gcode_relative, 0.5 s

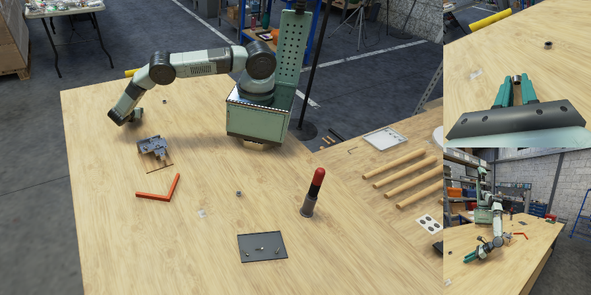R 11 -624 21, -87 -18 -46, -20 98 0, 21. Camera 1030 166 841, -71 -24 -66, -32 95 1

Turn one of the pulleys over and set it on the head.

G91 G1 X0.2 Y0.2 Z-2.7 A0.0 B0.0 C0.0 S35.6
